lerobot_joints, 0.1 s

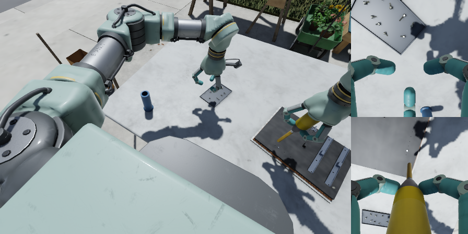R joints 111 37 -119 109 -104 83 74, 472 -189 945, 0 -1 -100, -86 52 0, 28, tips 0 -22 132, 19 11 132, -19 11 132. L joints 84 27 -92 82 -126 102 -101, 563 145 875, -1 0 -100, -58 -82 0, 44, tips 0 30 133, 26 -15 133, -26 -15 133. Torso joints 356. Base. Head 30 59. Camera 86 34 1375, 45 26 -86, 50 -87 0
{"right_j1.pos": 110.7, "right_j2.pos": 36.9, "right_j3.pos": -119.1, "right_j4.pos": 109.4, "right_j5.pos": -103.6, "right_j6.pos": 83.1, "right_j7.pos": 73.6, "right_grip.pos": 20, "right_thumb_x.pos": 0.0, "right_thumb_y.pos": -22.4, "right_thumb_z.pos": 131.6, "right_index_x.pos": 18.9, "right_index_y.pos": 11.2, "right_index_z.pos": 131.8, "right_middle_x.pos": -18.6, "right_middle_y.pos": 11.4, "right_middle_z.pos": 132.2, "left_j1.pos": 84.0, "left_j2.pos": 26.9, "left_j3.pos": -92.3, "left_j4.pos": 82.1, "left_j5.pos": -126.4, "left_j6.pos": 101.8, "left_j7.pos": -101.4, "left_grip.pos": 31, "left_thumb_x.pos": 0.0, "left_thumb_y.pos": 29.9, "left_thumb_z.pos": 132.9, "left_index_x.pos": 25.6, "left_index_y.pos": -14.9, "left_index_z.pos": 132.9, "left_middle_x.pos": -26.0, "left_middle_y.pos": -14.7, "left_middle_z.pos": 132.7, "t1.pos": 356.0, "forward.pos": 0.0, "left.pos": 0.0, "turn_left.pos": 0.0, "pan.pos": 30.0, "tilt.pos": 58.5}

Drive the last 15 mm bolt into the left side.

{"right_j1.pos": 110.9, "right_j2.pos": 36.8, "right_j3.pos": -119.0, "right_j4.pos": 109.4, "right_j5.pos": -103.6, "right_j6.pos": 83.3, "right_j7.pos": 73.7, "right_grip.pos": 9, "right_thumb_x.pos": 0.0, "right_thumb_y.pos": -3.6, "right_thumb_z.pos": 117.7, "right_index_x.pos": -8.1, "right_index_y.pos": -4.7, "right_index_z.pos": 105.9, "right_middle_x.pos": 7.3, "right_middle_y.pos": -2.7, "right_middle_z.pos": 112.0, "left_j1.pos": 83.2, "left_j2.pos": 19.4, "left_j3.pos": -95.7, "left_j4.pos": 70.3, "left_j5.pos": -122.7, "left_j6.pos": 96.0, "left_j7.pos": -126.5, "left_grip.pos": 31, "left_thumb_x.pos": 0.0, "left_thumb_y.pos": 29.7, "left_thumb_z.pos": 133.6, "left_index_x.pos": 25.8, "left_index_y.pos": -14.7, "left_index_z.pos": 132.9, "left_middle_x.pos": -26.0, "left_middle_y.pos": -14.8, "left_middle_z.pos": 132.9, "t1.pos": 356.0, "forward.pos": 0.0, "left.pos": -0.1, "turn_left.pos": 0.0, "pan.pos": 29.9, "tilt.pos": 58.5}
